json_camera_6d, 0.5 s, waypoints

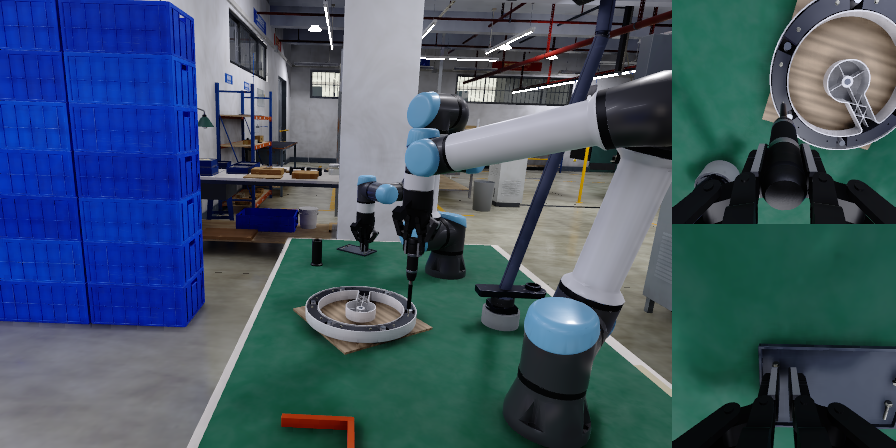R 119 93 1840, -2 97 23, -81 -16 56, 8. L 202 56 1130, -4 97 24, -76 -19 63, 29. Camera 542, 3 -97 -23
{"right": {"position": [0.119, 0.093, 1.840], "rotation": [-0.579, 0.177, -0.796, -0.815, -0.156, 0.559], "gripper": 0.008}, "left": {"position": [0.202, 0.056, 1.130], "rotation": [-0.652, 0.159, -0.741, -0.757, -0.186, 0.626], "gripper": 0.029}}

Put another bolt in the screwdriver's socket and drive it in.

{"right": {"position": [0.115, 0.094, 1.843], "rotation": [-0.572, 0.178, -0.801, -0.820, -0.156, 0.551], "gripper": 0.009}, "left": {"position": [0.202, 0.058, 1.129], "rotation": [-0.651, 0.170, -0.740, -0.758, -0.191, 0.623], "gripper": 0.000}}
